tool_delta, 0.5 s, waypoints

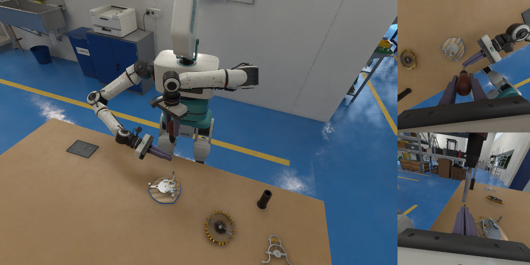R -86 840 697, 93 31 -21, -22 -1 -98, 2. L -72 657 697, 0 100 1, -77 0 64, 35. Base. Camera 954, 5 68 73, 100 -7 0

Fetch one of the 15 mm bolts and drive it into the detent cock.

R501500500500501500501 L503499509500501499490 B500500500
